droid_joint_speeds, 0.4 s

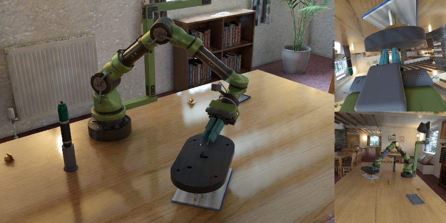R joints -31 44 11 86 -89 106 -76, 434 134 120, 24 -79 -56, 96 29 0, 13. Camera 1268 -612 718, -74 52 -42, 58 81 -2

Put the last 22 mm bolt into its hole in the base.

[-0.07, -0.05, -0.04, 0.12, -0.12, -0.04, 0.02, 0.68]
